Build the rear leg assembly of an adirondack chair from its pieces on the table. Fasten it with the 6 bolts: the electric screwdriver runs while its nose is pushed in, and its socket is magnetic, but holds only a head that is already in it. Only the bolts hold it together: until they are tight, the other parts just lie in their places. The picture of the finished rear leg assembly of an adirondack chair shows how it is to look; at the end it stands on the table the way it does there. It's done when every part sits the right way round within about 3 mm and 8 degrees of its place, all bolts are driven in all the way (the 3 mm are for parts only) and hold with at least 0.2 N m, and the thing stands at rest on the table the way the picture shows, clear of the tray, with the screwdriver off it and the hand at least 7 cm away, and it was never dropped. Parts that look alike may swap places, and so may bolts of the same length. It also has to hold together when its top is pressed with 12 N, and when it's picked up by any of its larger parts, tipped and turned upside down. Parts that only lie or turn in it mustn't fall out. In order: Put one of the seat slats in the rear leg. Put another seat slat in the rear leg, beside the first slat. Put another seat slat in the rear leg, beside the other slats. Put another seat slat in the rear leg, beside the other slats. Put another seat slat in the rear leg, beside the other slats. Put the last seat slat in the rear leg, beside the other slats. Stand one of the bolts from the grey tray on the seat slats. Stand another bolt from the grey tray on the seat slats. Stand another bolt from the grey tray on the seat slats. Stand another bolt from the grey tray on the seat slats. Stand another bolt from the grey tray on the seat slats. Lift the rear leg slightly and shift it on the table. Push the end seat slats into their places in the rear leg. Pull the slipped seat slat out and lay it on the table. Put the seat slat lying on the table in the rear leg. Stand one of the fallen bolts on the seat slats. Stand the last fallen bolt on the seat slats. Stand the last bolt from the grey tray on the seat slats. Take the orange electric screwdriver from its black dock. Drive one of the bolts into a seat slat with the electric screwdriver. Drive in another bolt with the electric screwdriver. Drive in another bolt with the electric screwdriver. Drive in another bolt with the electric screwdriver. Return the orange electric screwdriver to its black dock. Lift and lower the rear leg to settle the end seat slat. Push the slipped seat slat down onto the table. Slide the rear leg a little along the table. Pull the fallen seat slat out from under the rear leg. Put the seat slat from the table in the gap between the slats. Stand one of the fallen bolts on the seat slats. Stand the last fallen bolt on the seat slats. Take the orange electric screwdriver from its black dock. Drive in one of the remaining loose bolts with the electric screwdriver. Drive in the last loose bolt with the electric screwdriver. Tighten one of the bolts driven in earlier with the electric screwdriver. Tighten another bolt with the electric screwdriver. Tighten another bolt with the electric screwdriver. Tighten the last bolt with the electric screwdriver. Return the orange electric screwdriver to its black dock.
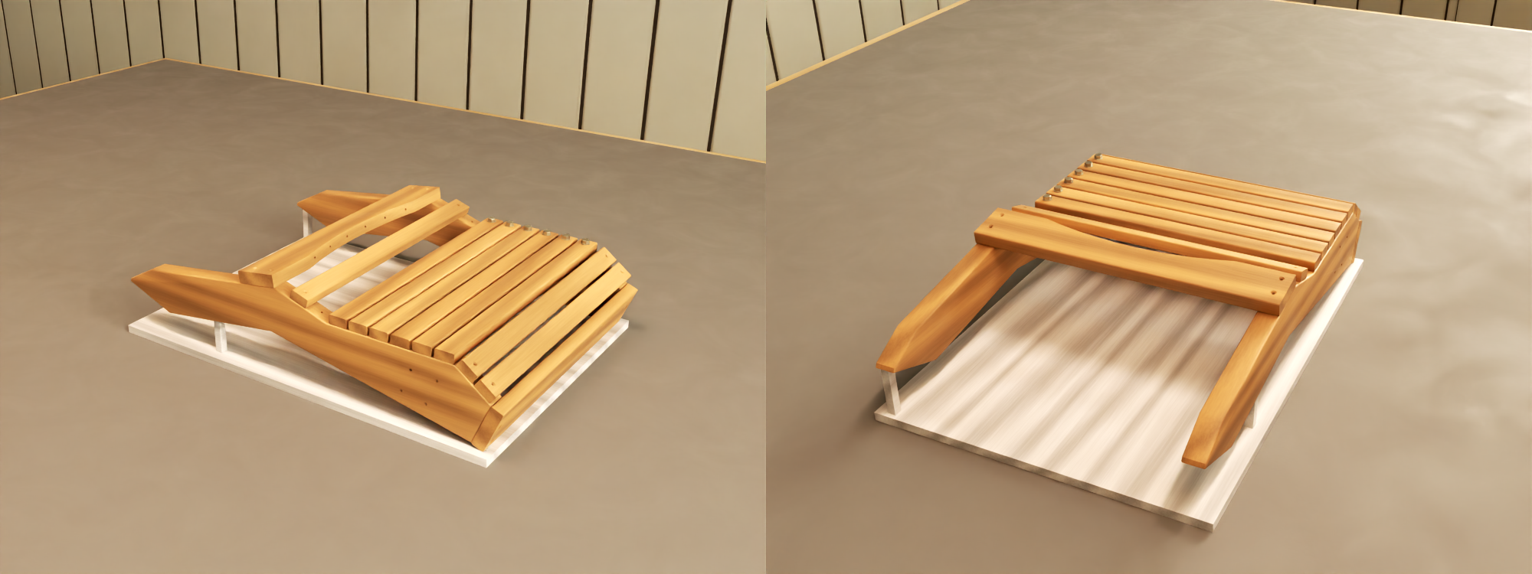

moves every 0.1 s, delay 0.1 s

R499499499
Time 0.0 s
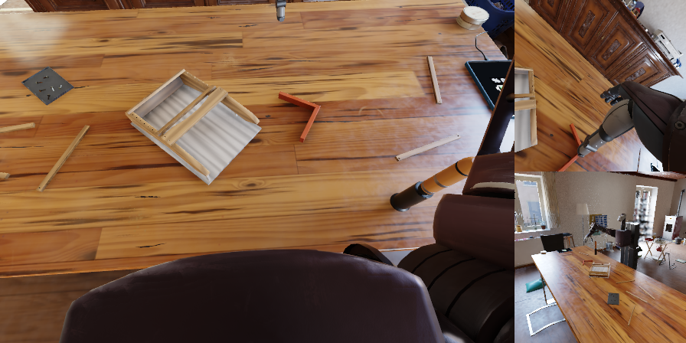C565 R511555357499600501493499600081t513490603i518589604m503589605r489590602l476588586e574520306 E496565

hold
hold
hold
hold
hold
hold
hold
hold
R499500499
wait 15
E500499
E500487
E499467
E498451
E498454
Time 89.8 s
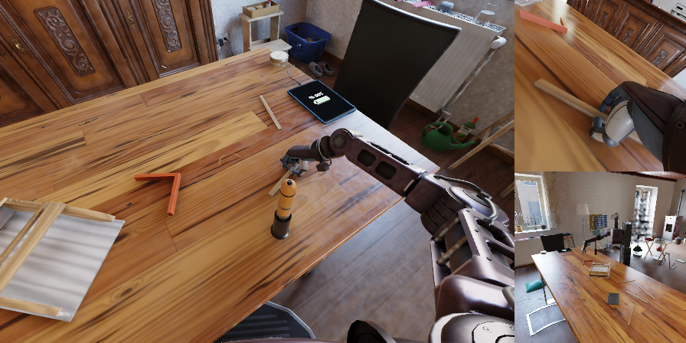C554 R528640353478597486424492565004t515526590i515548592m506537554r492534548l482533544e587588290 E496553

Rr499501499
Rl500501499
hold
Rr500501499
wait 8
R499498499
R500493499
R500482499
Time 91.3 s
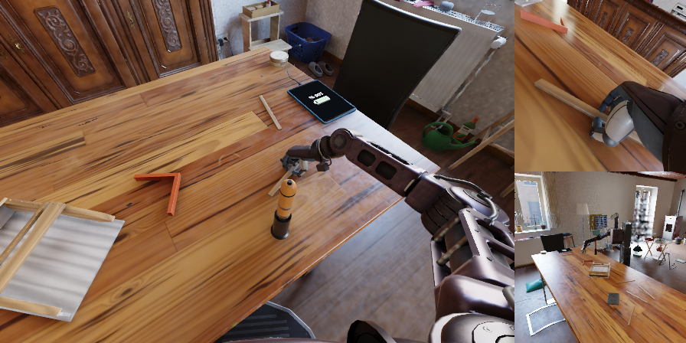C554 R528640353478597486424492565005t515526590i515548592m506538553r492536547l482535543e587588289 E496553

R500470499
R499461499t500507497
R498456500
R498454500
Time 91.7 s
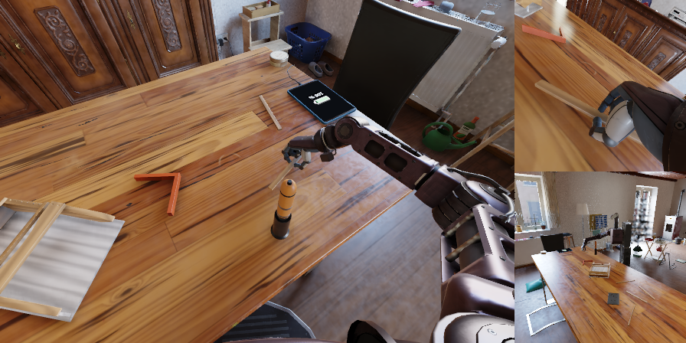C554 R528628353478597486424492565005t515526590i515548592m506538553r492536547l482535543e590584290 E496553

R498454500
R500455500t501507497
R500456500
R499461500
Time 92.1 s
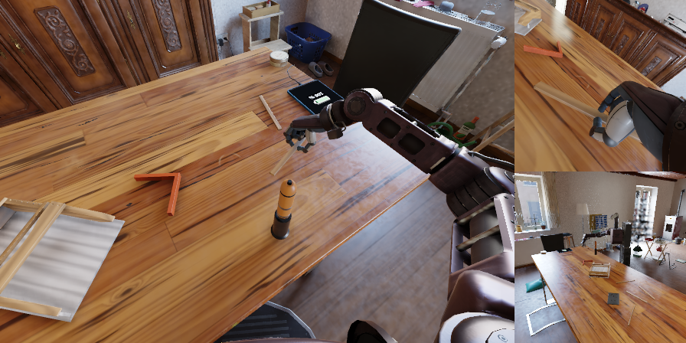C554 R528611353478597486424492565005t514526590i515548592m506538553r492536547l482535543e592577291 E496553

R498470500e502485504
R499482499
R500492499
hold
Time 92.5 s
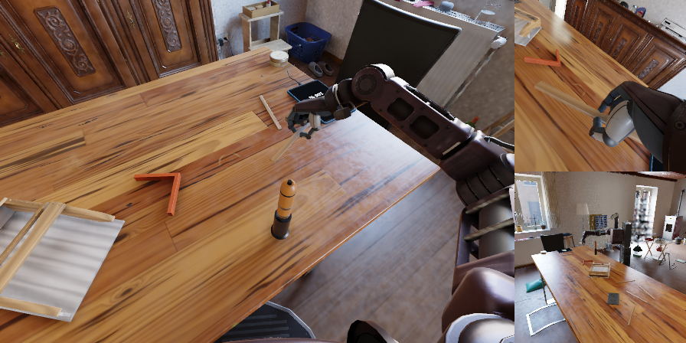C554 R528600353478597486424492565005t515526590i515548592m506538553r492536547l482535543e593571293 E496553

R499499499
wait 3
B500502501
B499506503
B498512506
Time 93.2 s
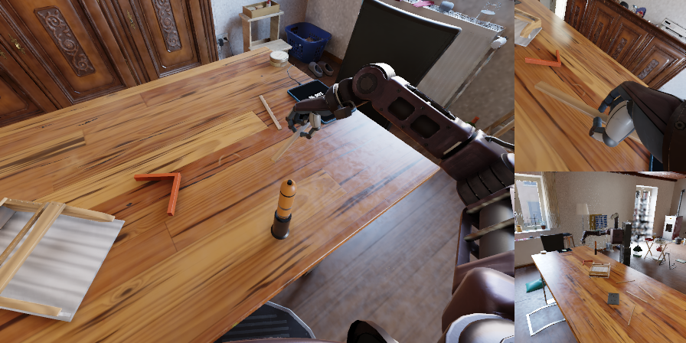C554 R528600353478597486424492565005t515526590i515548592m506538553r492536547l482535543e593571293 E496553

B497519510
B495525513
B494531516
B493537519
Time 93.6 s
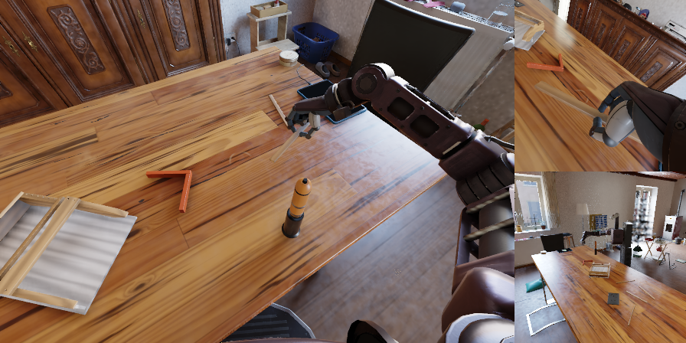C554 R528600353478597486424492565005t515526590i515548592m506538553r492536547l482535543e592571293 E496553

B493542522
B492547524
B490551527
B489556529
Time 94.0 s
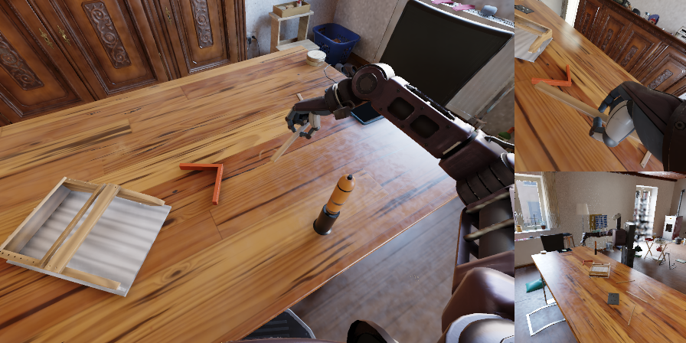C554 R528600353478597486424492565005t515526590i515548592m506538553r492536547l482535543e592571293 E496553

B488560531
Ri501494497 B488563533
B487567535
B487569536
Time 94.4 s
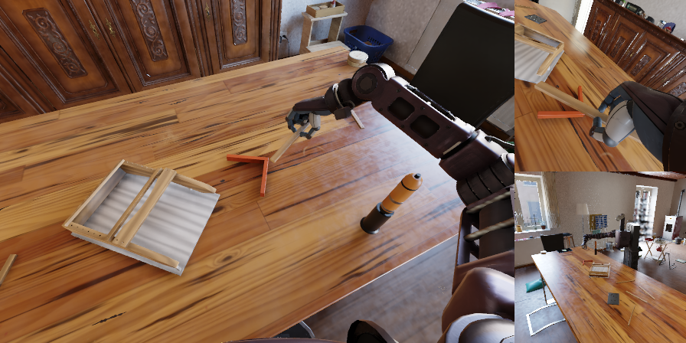C554 R528600353478597486424492565005t515526590i515548592m506538553r492536547l482535543e592571293 E496553

B486572537
B485573538
B485575539
B485576540
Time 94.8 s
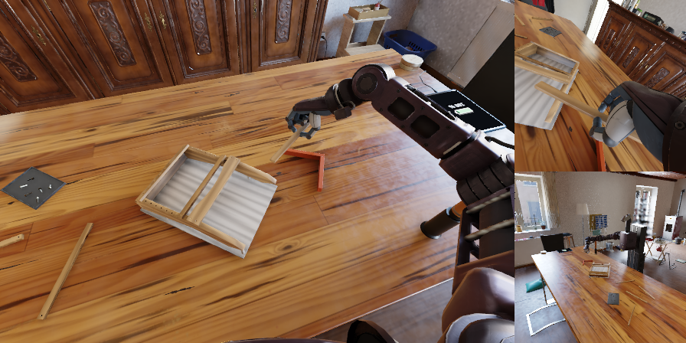C554 R528600353478597486424492565005t515526590i515548592m506538553r492536547l482535543e593571292 E496553

B485577540
B484577540
B484576540
B485575539
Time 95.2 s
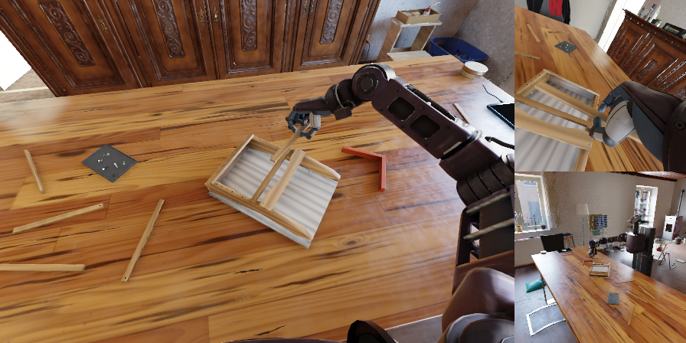C554 R528600353478597486424492565005t515526590i515548592m506538553r492536547l482535543e593571292 E496553

B486573538
B486570536
B487568536
B488565534
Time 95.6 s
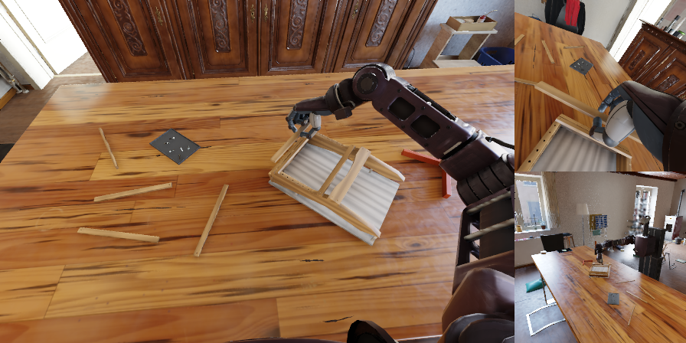C554 R528600353478597486424492565005t515526590i515548592m506538553r492536547l482535543e593571292 E496553

R499499499 B488561532
B488558530
B490554528
B491550526
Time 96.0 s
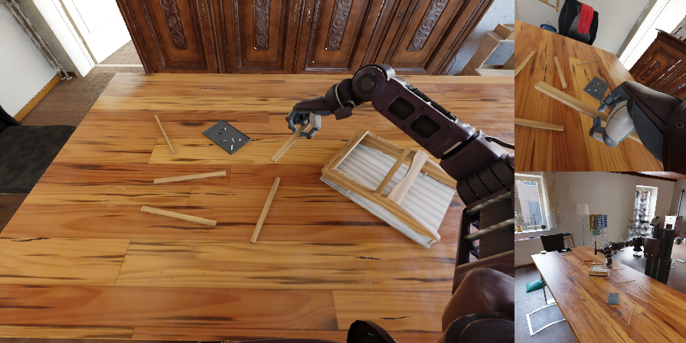C554 R528600353478597486424492565005t515526590i515548592m506538553r492536547l482535543e593571293 E496553

B492545523
B493539520
B494533517
B495527514
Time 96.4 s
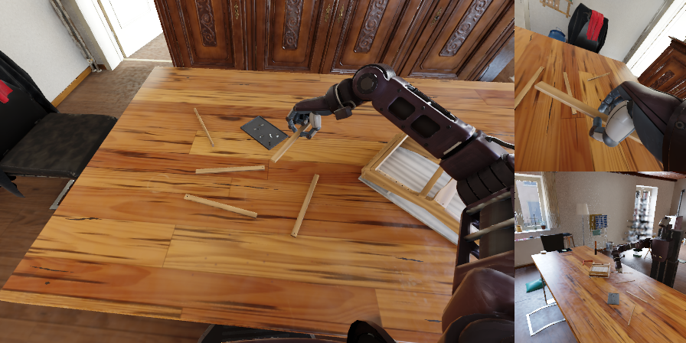C554 R528600353478597486424492565005t515526590i515548592m506538553r492536547l482535543e594571293 E496553

B496522511
B497516508
B498510506
hold
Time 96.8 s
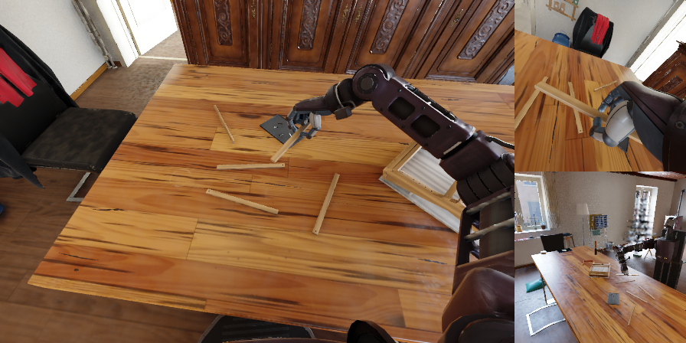C554 R528600353478597486424492565005t515526590i515548592m506538553r492536547l482535543e593571293 E496553

hold
Rt501507496
hold
hold
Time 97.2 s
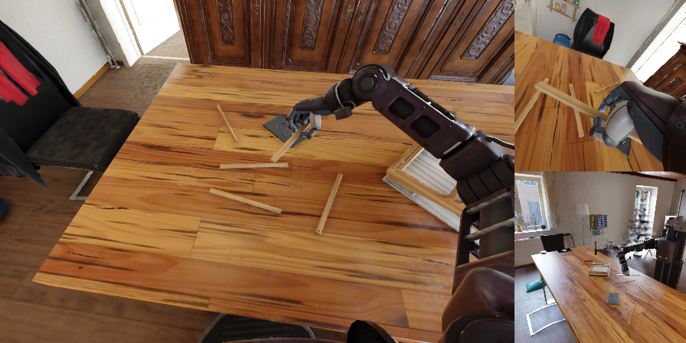C554 R528600353478597486424492565005t515526590i515548592m506538553r492536547l482535543e593571293 E496553

Rt501507497
hold
hold
hold
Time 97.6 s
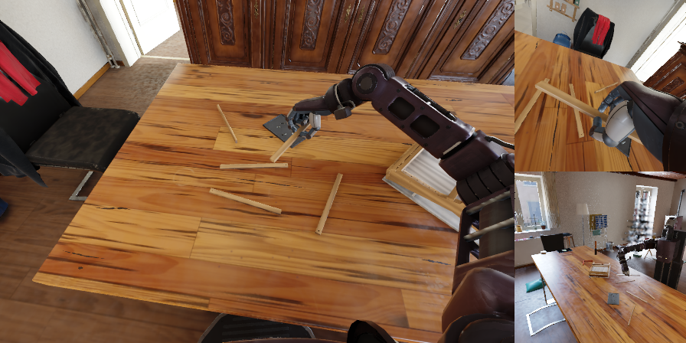C554 R528600353478597486424492565005t515526590i515548592m506538553r492536547l482535543e593571293 E496553

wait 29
R501499499500502500500
R505500499500505500500
R509500499500509500500
R514501498499513499500
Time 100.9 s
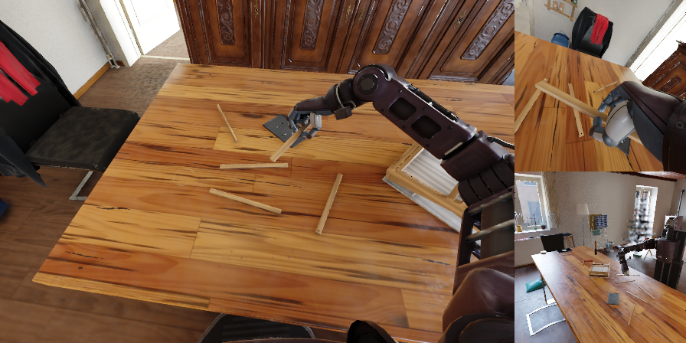C554 R529600353478597487426492567005t515526590i515548592m506538553r492536547l482535543e594571292 E496553

R518501498499517499500
R520502498499519499500
R520501499500520500500
R520502498499520500500t500507497
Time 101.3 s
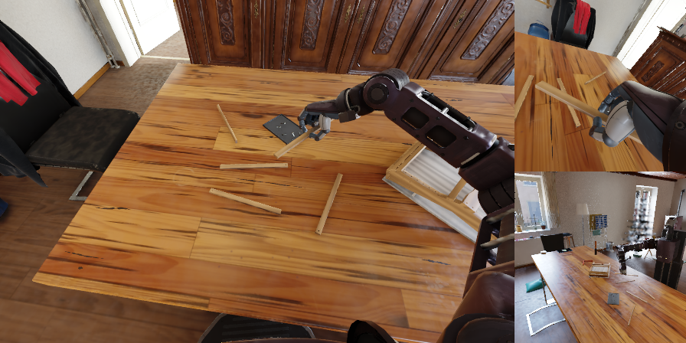C554 R535601353476597490441494581005t515526590i515548592m506538553r492536547l482535543e599569287 E496553

R521502498499521500500
R522503498499520499500
R522502499499520499500
R521502499499520499500t501507497
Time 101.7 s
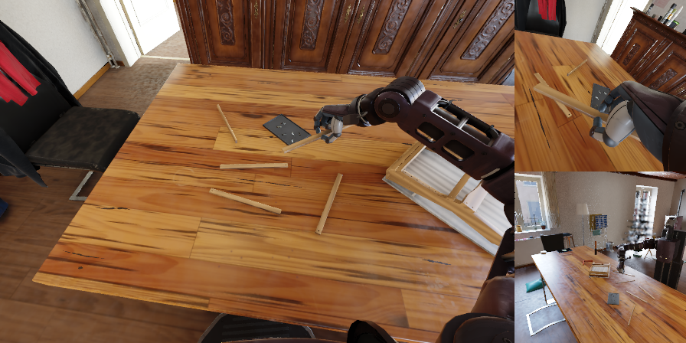C554 R543602352474597496465495594004t514526590i515548592m506538553r492536547l482535543e604568281 E496553

R521502499499520500500
R521502498499520500500
R521502499499521500500
R521502499499521500500
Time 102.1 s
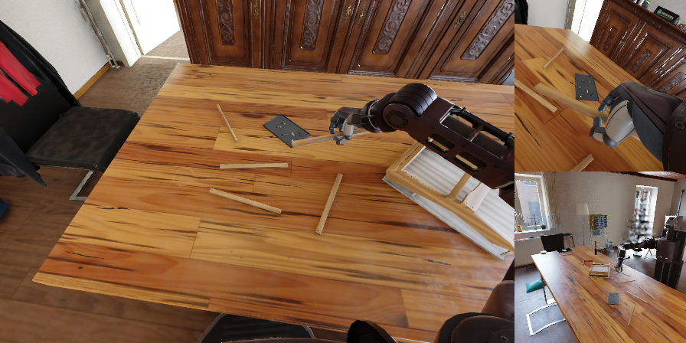C554 R552603352474597502492496600004t514526590i515548592m506538553r492536547l482535543e607567277 E496553

R521502499499520500500
R521502498499520500500
R520502498499520500500
R520502498499520500500
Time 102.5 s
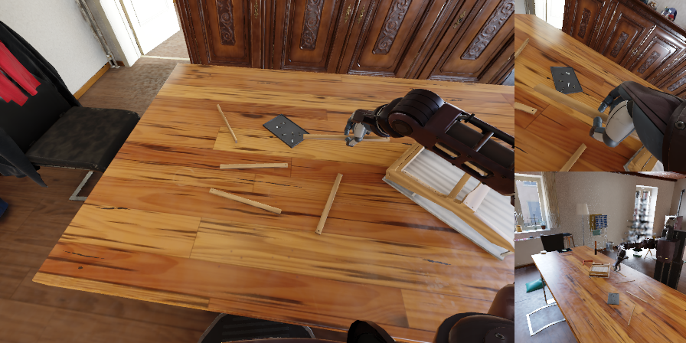C554 R560604352475596507519498598004t514526590i515548592m506538553r492536547l482535543e608567274 E496553

R520502498499520500500
R521502499499520500500
R521502499499520500500e501497499
R520502499499520500500
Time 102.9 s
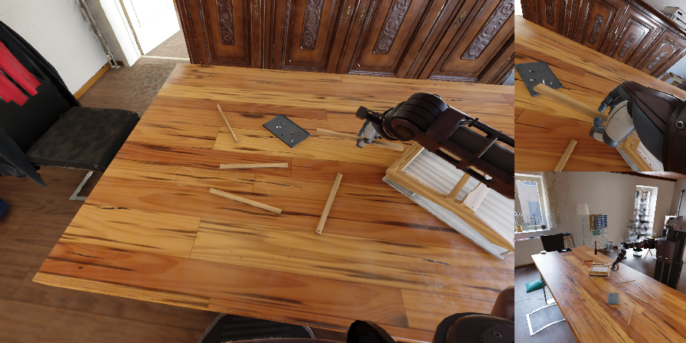C554 R568605352477596513545499589004t514526590i515548592m506538553r492536547l482535543e609567272 E496553

R520502499499521500500
R521502499499521501500e500497501
R521502499499520501500
R521501498499520501500e501490502
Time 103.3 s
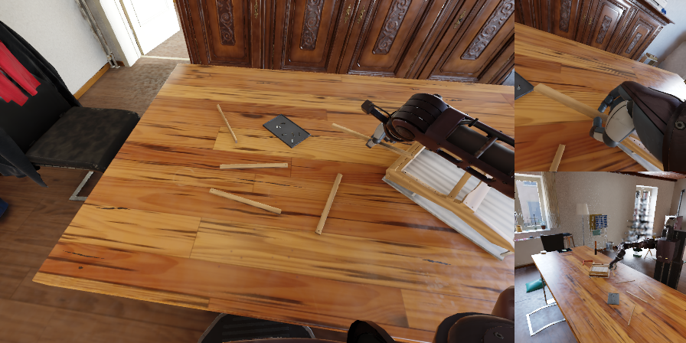C554 R576606352480596517568501573004t514526590i515548592m506538553r492536547l482535543e609566272 E496553

R519501498499520500500e501484504
R520501499500520500500e501477506
R520502500500520501500e499475507
R521502499499520501500e498476507
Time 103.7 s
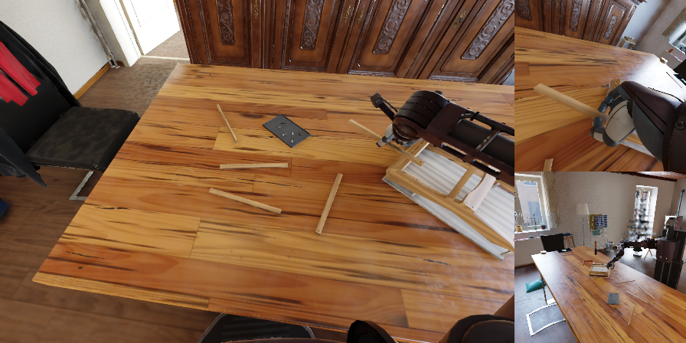C554 R584606352484596521585502552004t514526590i515548592m506538553r492536547l482535543e610560274 E496553

R521502499499520501500e497477508
R520503498499520500500e496481508
R520502498500520501500e495482508
R520501498500520501500e495483509
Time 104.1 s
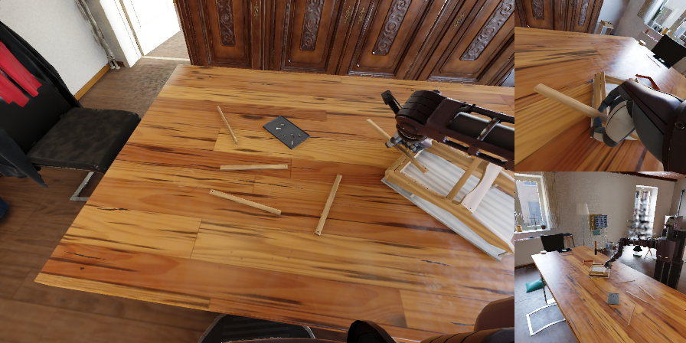C554 R593610352489596524596504527004t514526590i515548592m506538553r492536547l482535543e608554277 E496553

R520502498500520501500
R520502499500521500500
R521502499500521501500
R521501500500520501500
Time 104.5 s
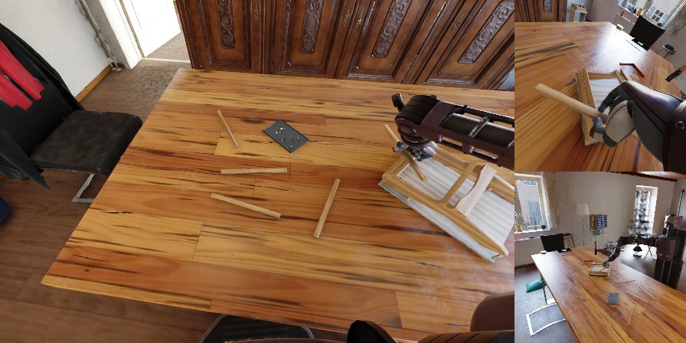C554 R601615352494596527600506500004t514526590i515548592m506538553r492536547l482535543e606553280 E496553

R521501499500520501500
R520501499501520500500
R520501499501520500500
R519502499501520500500
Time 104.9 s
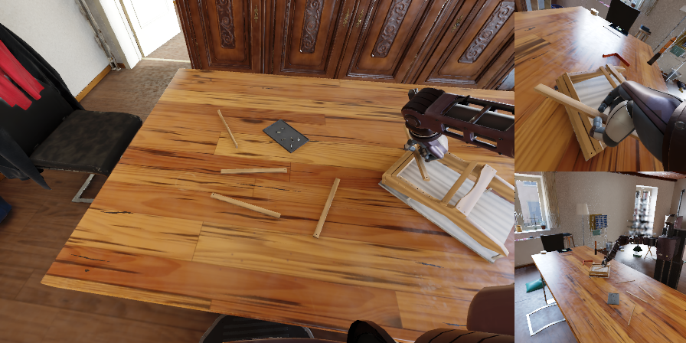C554 R610616352500596528596508473004t514526590i515548592m506538553r492536547l482535543e604550284 E496553

R519502499500520501500
R518503499500519501500
R517504499501518501500
R513509499501513500500
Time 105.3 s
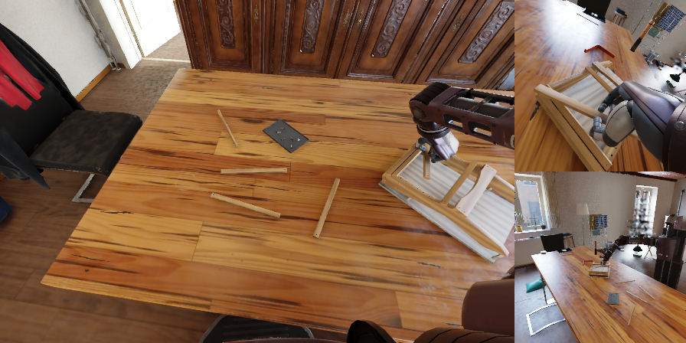C554 R618617353507596528585509448004t514526590i515548592m506538553r492536547l482535543e600549289 E496553

R509513499500509500500
R504515499
R501513500500502500500
R499507500
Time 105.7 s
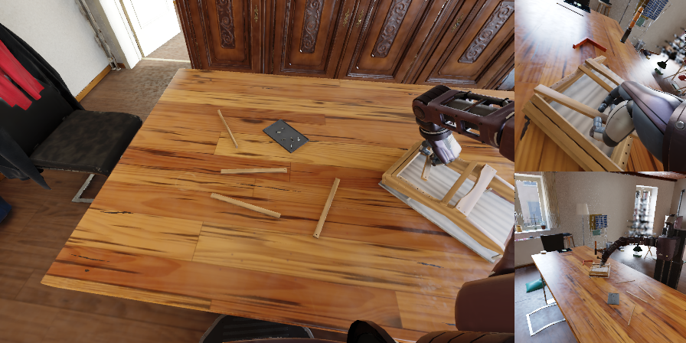C554 R623622352510596526577509437004t514526590i515548592m506538553r492536547l482535543e597553292 E496553

R499503500
hold
R499499499
hold
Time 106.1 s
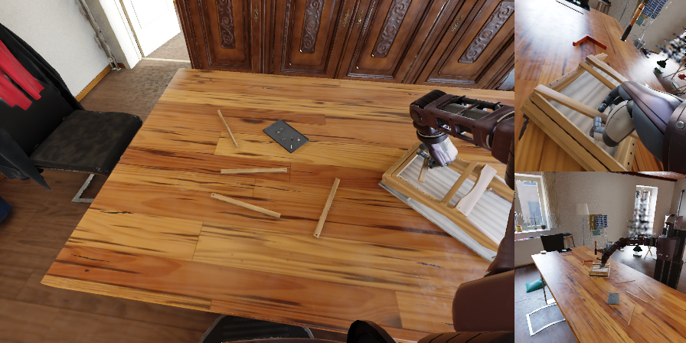C554 R623624353510596527577510437004t514526590i515548592m506538553r492536547l482535543e596554293 E496553

hold
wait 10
Rt502507497
hold
hold
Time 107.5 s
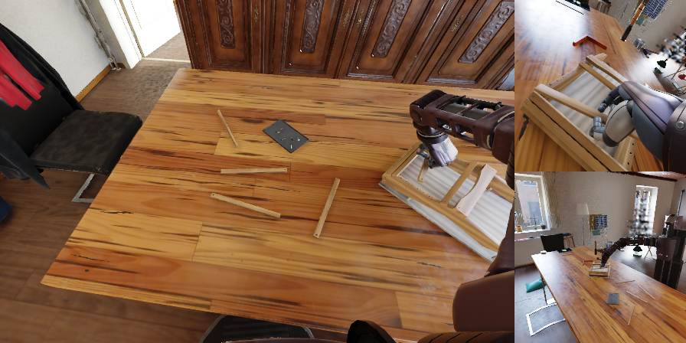C554 R623624353510596527577510437004t515526590i515548592m506538553r492536547l482535543e596554293 E496553

hold
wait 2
Rt500507497
hold
hold
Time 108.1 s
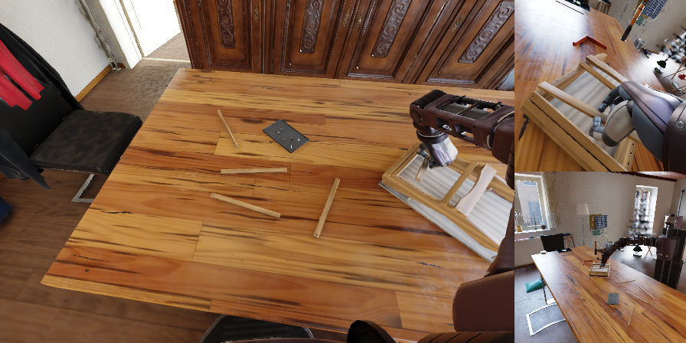C554 R623624353510596527577510437004t515526590i515548592m506538553r492536547l482535543e596554293 E496553

hold
hold
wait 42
R500501500500501499500
R502503500501501498500
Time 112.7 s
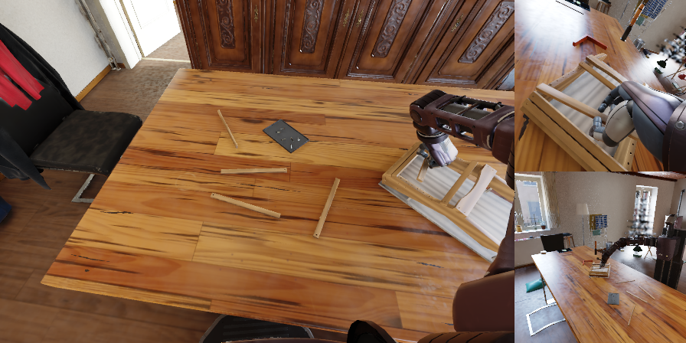C554 R623624353510596527577510437004t515526590i515548592m506538553r492536547l482535543e596554293 E496553

R503506501501502497500
R504507501501502496500
R502508501
R501508500500501498500i501493496
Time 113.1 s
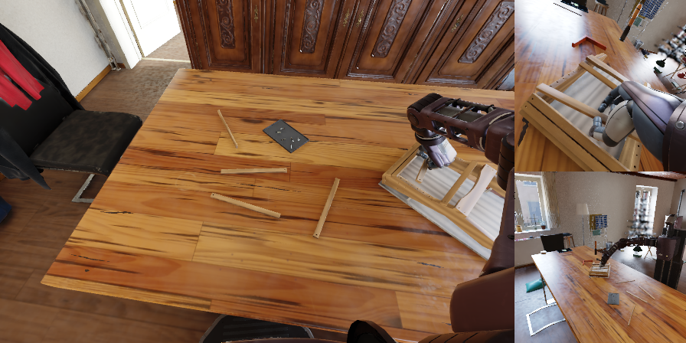C554 R624626353514595527576508435004t515526590i515548592m506538553r492536547l482535543e594556294 E496553

R500507499
R499506500500500499500
R499504500
R499503499
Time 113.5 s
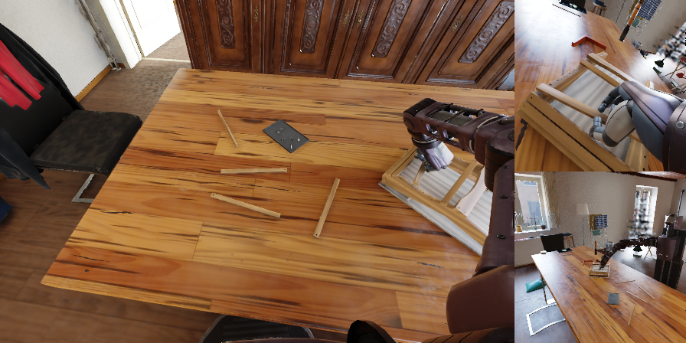C554 R625630354516595527575506435004t515526590i515548592m506538553r492536547l482535543e593559296 E496553

R499501499
R499501499
hold
hold
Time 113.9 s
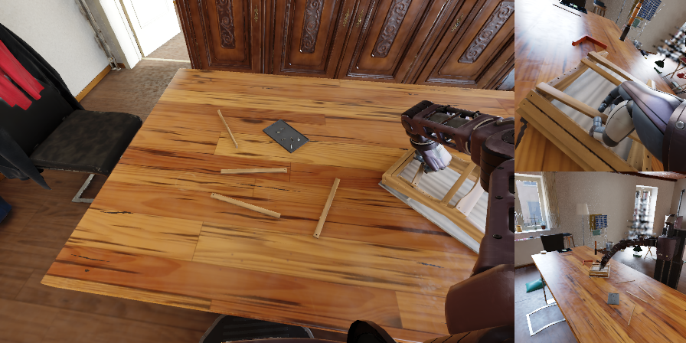C554 R625631354516595527575506435004t515526590i515548592m506538553r492536547l482535543e592560296 E496553

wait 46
Rt500506498i501494497
Rt500503499i501497499
Rt500499500i500501500
Rt500498500i500502500
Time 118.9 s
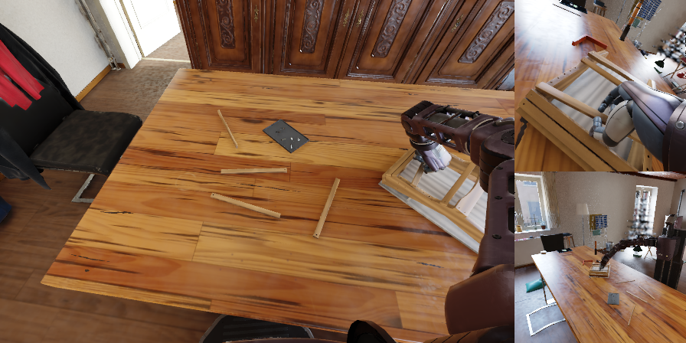C554 R625631354516595527575506435004t515526590i515548592m506538553r492536547l482535543e592560296 E496553

Rt500498500
Rt500501500i499504500m500499503r500499503l500499502
Rt500499500i499504500m500500505r500499504l500499504
Ri499504500m500500505r500499504l500498505
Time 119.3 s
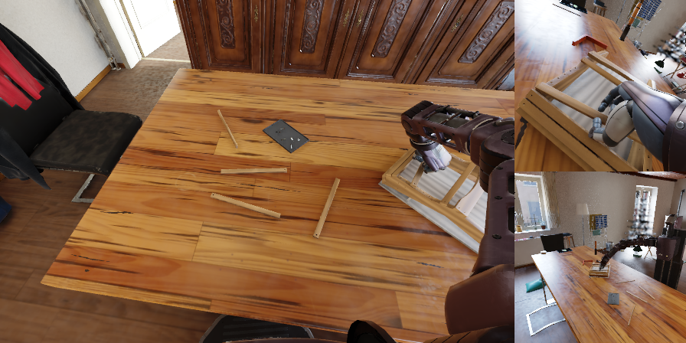C554 R625631354516595527575506435007t515525590i515550592m506538553r492536547l482535543e592560296 E496553

Rt500499500m500500505r500499505l500499504
Rm500499504r500499504l500499503
Rr500499504l500500502
Rm500500502
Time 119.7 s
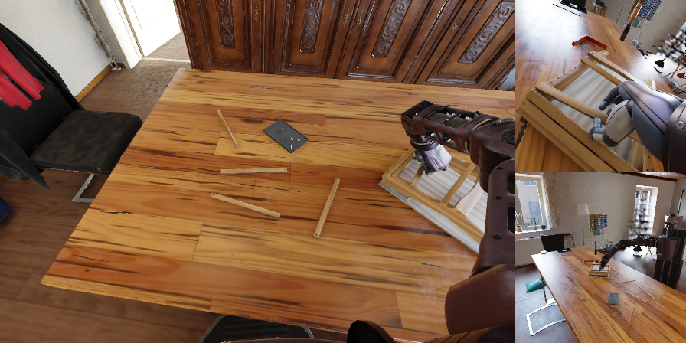C554 R625631354516595527575506435009t515524590i514555592m506537560r492534553l482533548e592560296 E496553

hold
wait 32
R499496499
R499490499e501490500
R499481499e500481500
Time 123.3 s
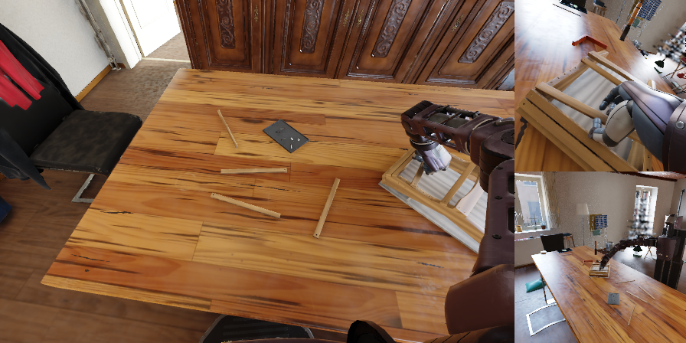C554 R625631354516595527575506435009t514524590i514555592m506537562r492534555l482533550e592559296 E496553

R499475499e499476500
R499474498e499476500
R499480498
R499489499e499491500
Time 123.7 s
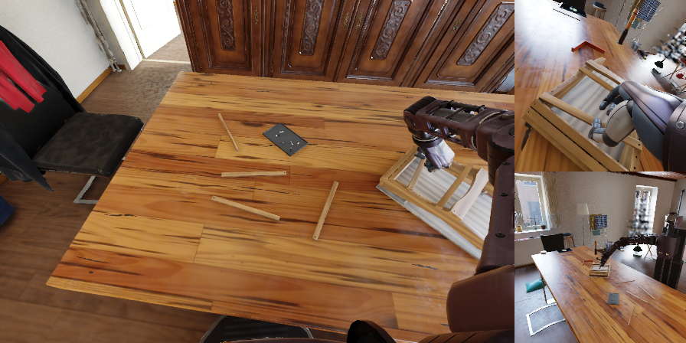C554 R625628354516595527575506435009t515524590i514555592m506537562r492534555l482533550e592557296 E496553

hold
hold
R499500499
hold
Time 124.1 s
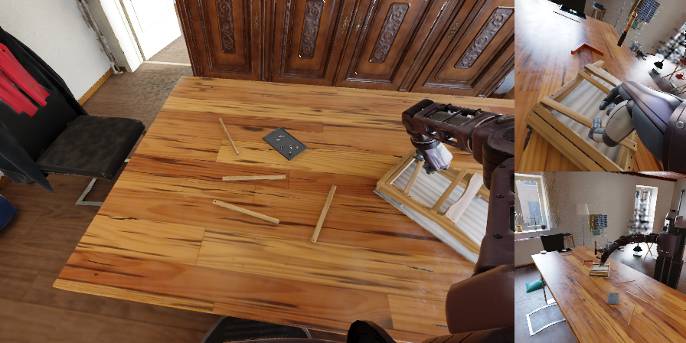C554 R625630354516595527575506435009t515524590i514555592m506537562r492534555l482533550e592558296 E496553

hold
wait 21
R499496499
R499484499
R500472499
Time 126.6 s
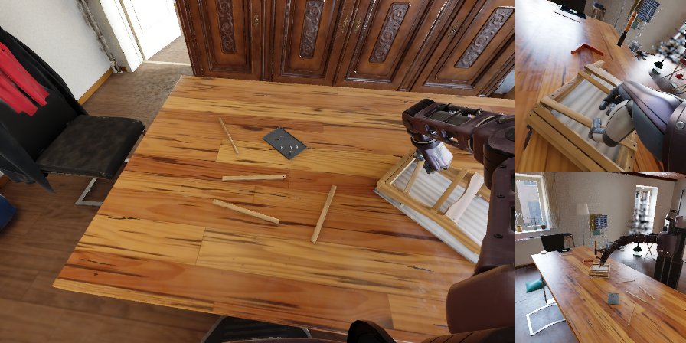C554 R625629354516595527575506435009t515524590i514555592m506537562r492534555l482533550e592558296 E496553

R500476499
R499489498
R499498499
hold
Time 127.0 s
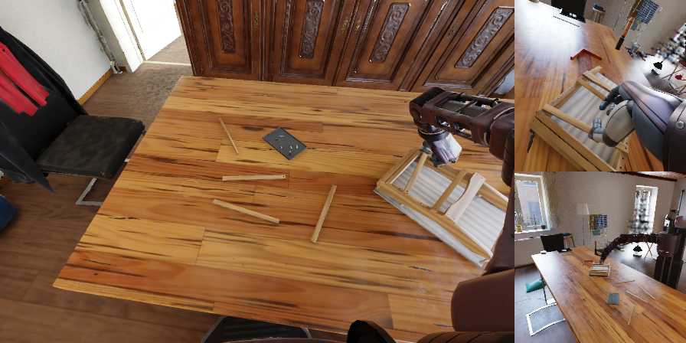C554 R625622354516595527576506435009t515524590i514555592m506537562r492534555l482533550e595554294 E496553

hold
B498504498
B494514492
B490525485
